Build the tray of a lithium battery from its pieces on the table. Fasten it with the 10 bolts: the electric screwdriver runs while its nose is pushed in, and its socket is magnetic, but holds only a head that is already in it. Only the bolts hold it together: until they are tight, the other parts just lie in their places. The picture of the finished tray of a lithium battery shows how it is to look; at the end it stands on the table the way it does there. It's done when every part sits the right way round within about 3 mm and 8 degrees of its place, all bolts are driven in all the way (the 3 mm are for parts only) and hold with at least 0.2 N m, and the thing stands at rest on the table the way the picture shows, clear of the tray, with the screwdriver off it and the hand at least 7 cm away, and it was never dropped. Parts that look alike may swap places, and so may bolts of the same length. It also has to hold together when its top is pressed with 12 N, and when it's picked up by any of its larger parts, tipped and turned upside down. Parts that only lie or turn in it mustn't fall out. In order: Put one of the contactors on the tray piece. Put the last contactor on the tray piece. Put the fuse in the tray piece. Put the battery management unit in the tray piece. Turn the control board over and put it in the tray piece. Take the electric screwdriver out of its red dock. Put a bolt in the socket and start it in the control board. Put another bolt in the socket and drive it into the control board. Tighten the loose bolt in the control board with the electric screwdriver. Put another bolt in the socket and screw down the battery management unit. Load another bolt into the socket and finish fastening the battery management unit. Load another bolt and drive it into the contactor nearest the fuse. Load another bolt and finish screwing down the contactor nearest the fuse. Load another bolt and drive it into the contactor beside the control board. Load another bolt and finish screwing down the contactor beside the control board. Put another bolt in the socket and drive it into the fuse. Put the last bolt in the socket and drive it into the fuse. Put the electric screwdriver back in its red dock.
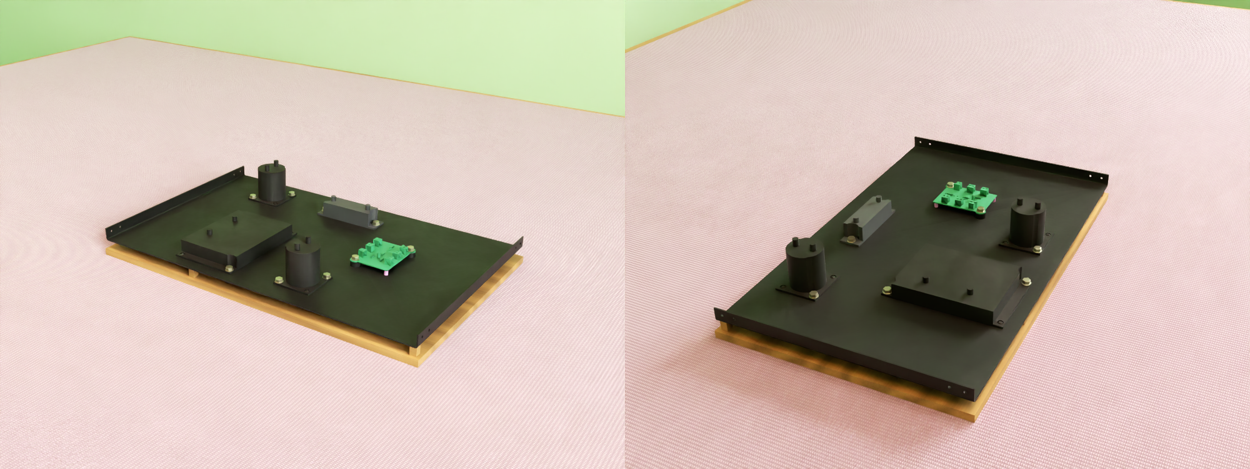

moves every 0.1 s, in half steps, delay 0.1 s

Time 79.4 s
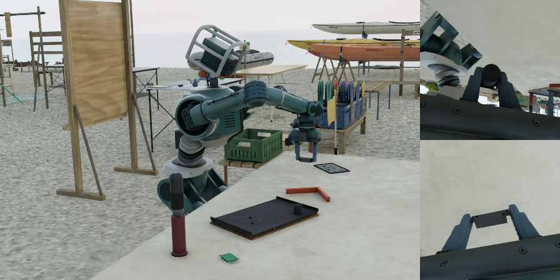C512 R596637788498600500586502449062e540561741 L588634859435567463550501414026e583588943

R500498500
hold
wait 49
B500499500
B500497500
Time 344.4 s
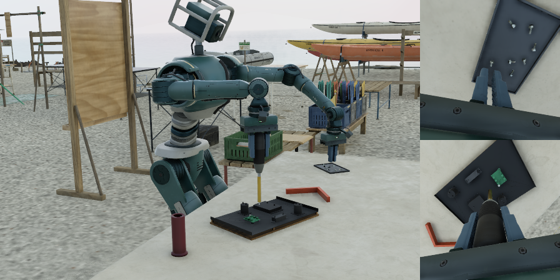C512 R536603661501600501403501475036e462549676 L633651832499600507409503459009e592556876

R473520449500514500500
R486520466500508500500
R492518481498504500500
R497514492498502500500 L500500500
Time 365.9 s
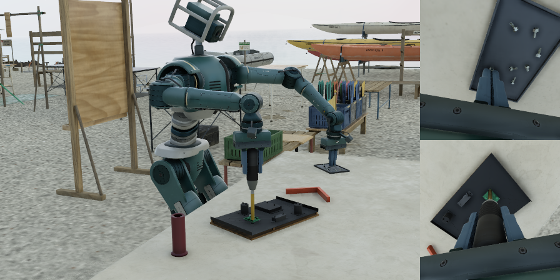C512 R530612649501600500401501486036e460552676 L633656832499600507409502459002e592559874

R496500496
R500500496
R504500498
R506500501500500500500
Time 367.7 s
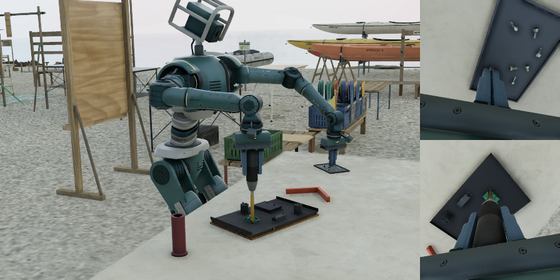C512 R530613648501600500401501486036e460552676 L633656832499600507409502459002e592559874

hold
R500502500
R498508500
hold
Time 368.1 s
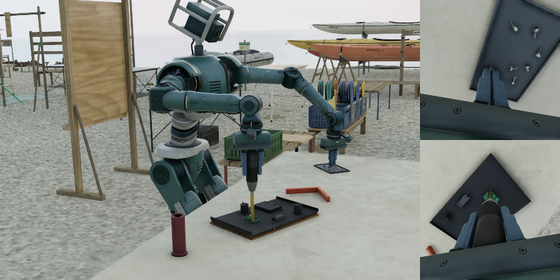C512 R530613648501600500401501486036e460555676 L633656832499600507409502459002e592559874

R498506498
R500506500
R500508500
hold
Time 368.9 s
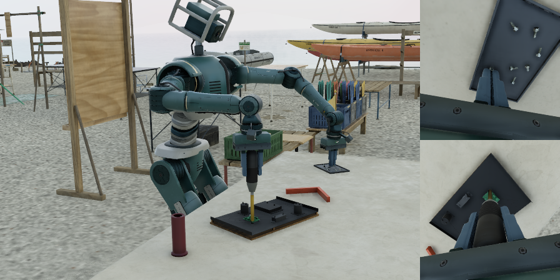C512 R530613648501600500401501486036e460556676 L633656832499600507409502459002e592559874

hold
hold
R498508500
hold
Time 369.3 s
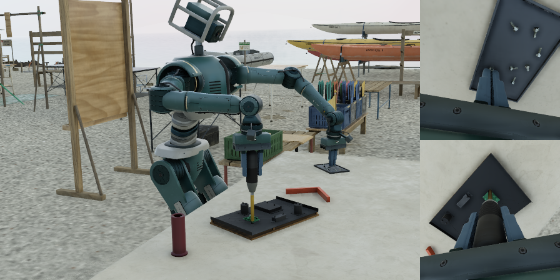C512 R530614648501600500401501486036e460556676 L633656832499600507409502459002e592559874

hold
R500508500
hold
hold
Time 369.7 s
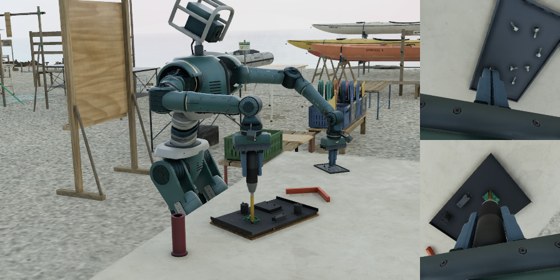C512 R530614648501600500401501486036e460556676 L633656832499600507409502459002e592559874

hold
R500508500
hold
R498510500
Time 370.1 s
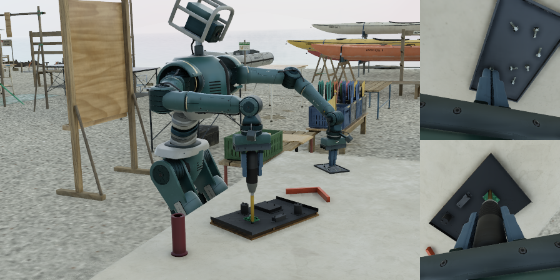C512 R530614648501600500401501486036e460556676 L633656832499600507409502459002e592559874

hold
hold
hold
hold
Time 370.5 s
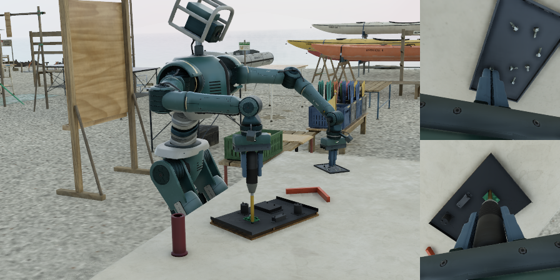C512 R530614648501600500401502486036e460556676 L633656832499600507409502459002e592559874

R500508500
hold
hold
hold
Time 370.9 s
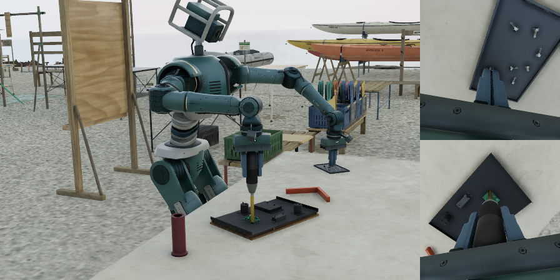C512 R530614648501600500401501486036e460556676 L633656832499600507409502459002e592559874

R500510500
hold
hold
hold
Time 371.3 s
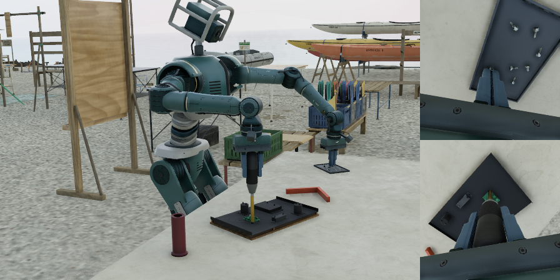C512 R530615648501600500401501486036e460556676 L633656832499600507409502459002e592559874

hold
hold
hold
hold
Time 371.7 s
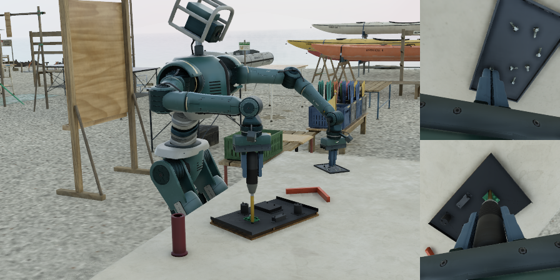C512 R530615648501600500401501486036e460556676 L633656832499600507409502459002e592559874

hold
Re501568506
hold
hold
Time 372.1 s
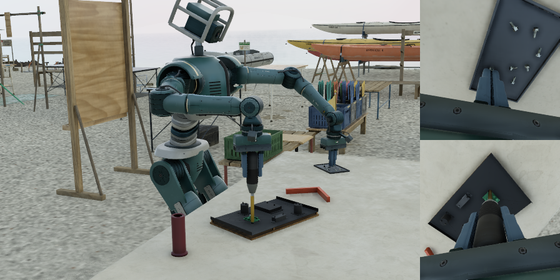C512 R530615649500600500401500485036e461558676 L633656832500600507409502459002e592559874

R496508498
hold
hold
R500504500
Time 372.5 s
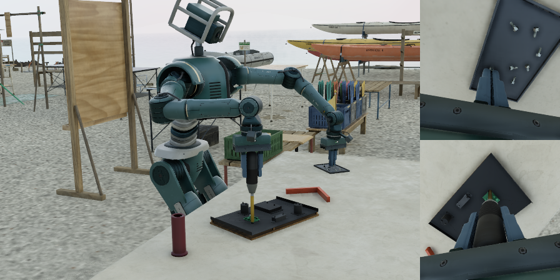C512 R530614648501600500401501486036e461564677 L633656832499600507409502459002e592559875

R500500500
R498492498
R498484498
R498472504
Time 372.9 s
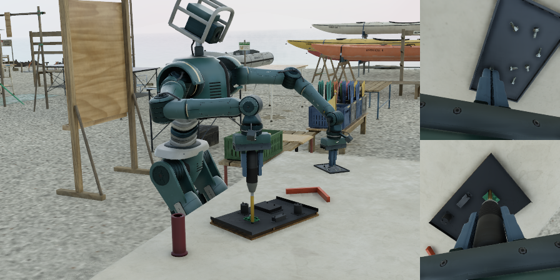C512 R530614648501600501401501486036e461564677 L633656832499600507409502459002e592560875

R499458512
R499464528
R496478538
R495494544
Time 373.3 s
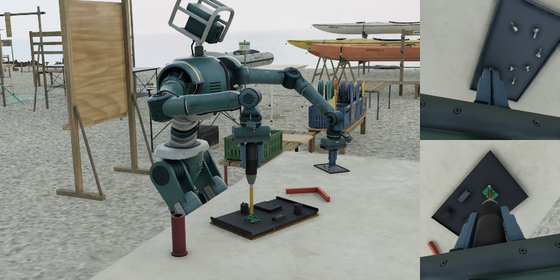C512 R529607652501600500401501486036e460562677 L633656832499600507409502459002e592559875

R497506544
R498516536
R499518524
R499516512
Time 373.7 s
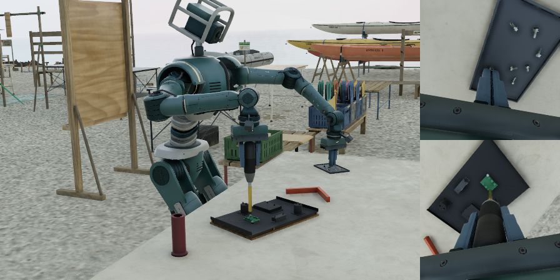C512 R529610660501600500401501486036e456562677 L633656832499600507409502459002e592560875

R500510504
hold
hold
R500498500
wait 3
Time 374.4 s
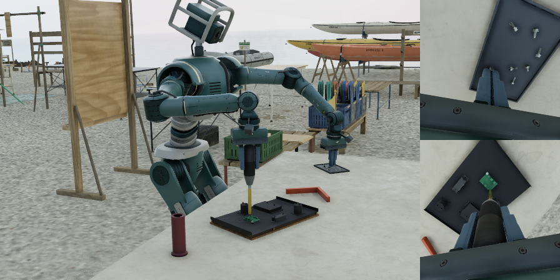C512 R529612661501600500401501486036e456563677 L633656832499600507409502459002e592560875

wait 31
R502498502
hold
R502500502
R500502500
R500502500
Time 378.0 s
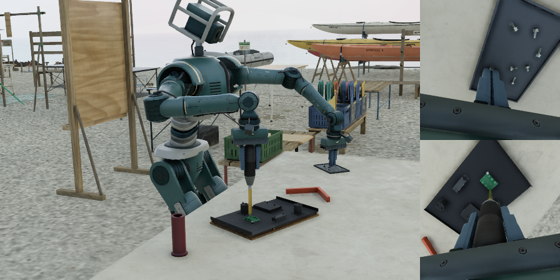C512 R529612661501600500401501486036e456563677 L633656832499600507409502459002e592560875

R500502500
hold
R500500500
R500500500
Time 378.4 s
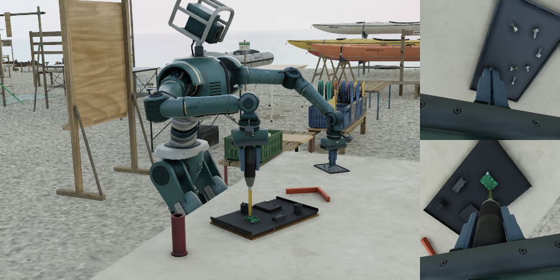C512 R529613661501600501401501486036e456563677 L633656832499600507409502459002e592560875

R500502500
R500498500
hold
hold
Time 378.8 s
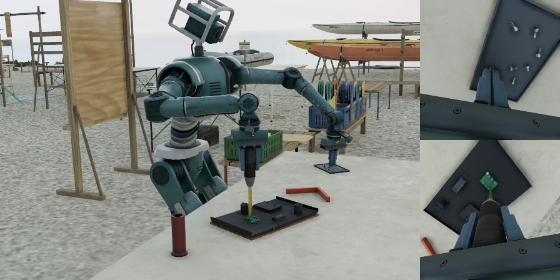C512 R529613661501600501401501486036e456563677 L633656832499600507409502459002e592560875

hold
hold
hold
hold
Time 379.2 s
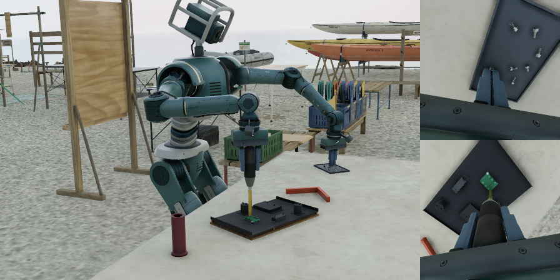C512 R529613661501600501401501486036e456563677 L633656832499600507409502459002e592560875

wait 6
R498498502
R498500502
R498500500
R498500498
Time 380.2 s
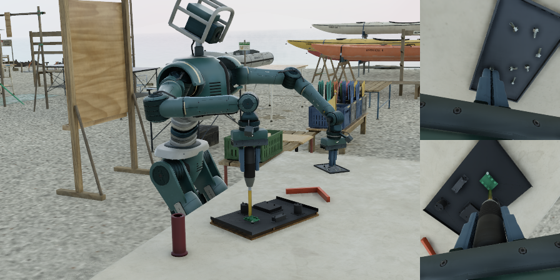C512 R529613661501600500401501486036e456563677 L633656832499600507409502459002e592560875

R500500498
R502502498
R504500500
R504500502
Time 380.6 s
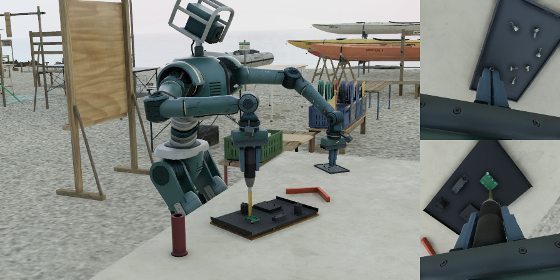C512 R529613661501600501401501486036e456563677 L633656832499600507409502459002e592559875

R502500504
R500500504
R496500502
hold
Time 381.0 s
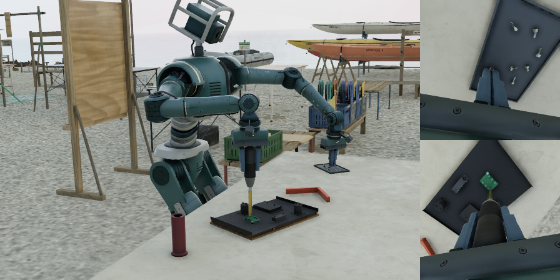C512 R529613661501600500401501486036e456563677 L633656832499600507409502459002e592560875

R498500500
R500500498
hold
hold
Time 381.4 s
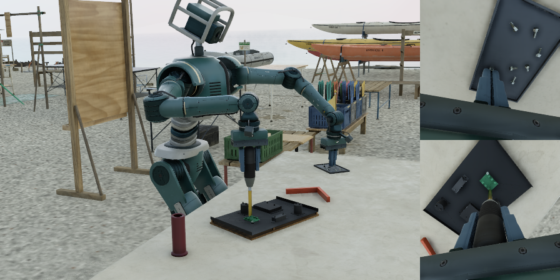C512 R529613661501600500401501486036e456563677 L633656832499600507409502459002e592560875

hold
hold
Re502518502
hold
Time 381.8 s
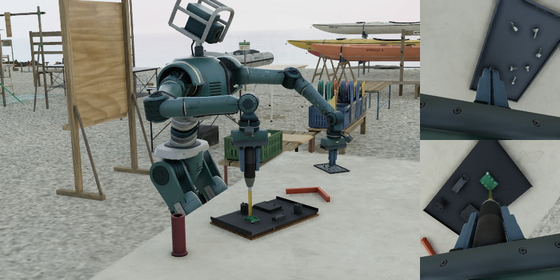C512 R529613661501600501401501486036e456564677 L633656832499600507409502459002e592560875

hold
hold
R500504500
R500506500
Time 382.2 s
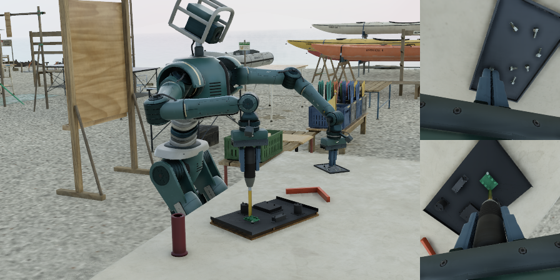C512 R529613661501600500401501486036e456565678 L633656832499600507409502459002e592560875

R500508500
hold
R500506500
R500508500
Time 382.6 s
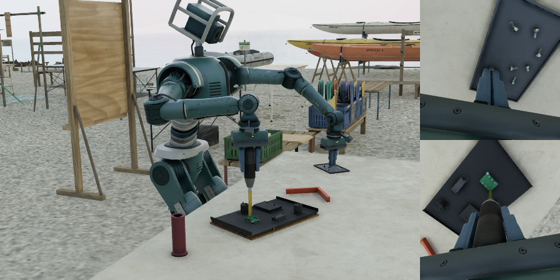C512 R529614661501600500401501486036e456565678 L633656832499600507409502459002e592560875

hold
R500508500
R500508500
hold
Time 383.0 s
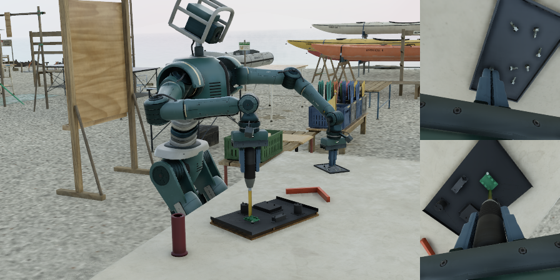C512 R529614661501600500401501486036e456565678 L633656832499600507409502459002e592560875

R500508500
R500508500
hold
R500508500
